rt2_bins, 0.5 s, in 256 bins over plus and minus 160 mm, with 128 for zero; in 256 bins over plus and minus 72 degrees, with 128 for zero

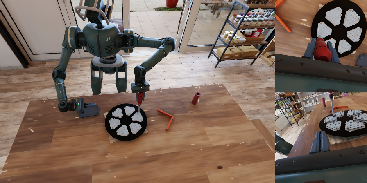R 473 -13 100, -23 96 -13, 97 23 0, 2. L 486 315 204, 26 6 -96, 24 -97 0, 30. Base. Camera 1100 282 983, -66 1 -75, -2 100 4

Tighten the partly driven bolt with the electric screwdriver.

0 128 128 128 128 128 128 255 128 128 128 129 128 127 255 128 128 128
